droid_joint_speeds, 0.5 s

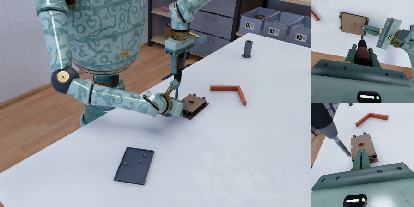R joints 42 25 -58 74 -88 59 -98, 471 -1 813, -1 90 -44, 100 1 0, 2. L joints 99 14 -101 98 -118 95 55, 432 8 951, -1 0 -100, 0 -100 0, 34. Torso joints 332. Base. Camera 1022 -779 1446, -55 62 -55, 75 67 0

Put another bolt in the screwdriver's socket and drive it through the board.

[-0.01, -0.05, -0.01, -0.06, 0.00, -0.02, -0.03, 1.00, 0.00, 0.00, 0.00, 0.00, 0.00, 0.00, 0.00, 0.78, 0.000, 0.000, 0.000, 0.000]
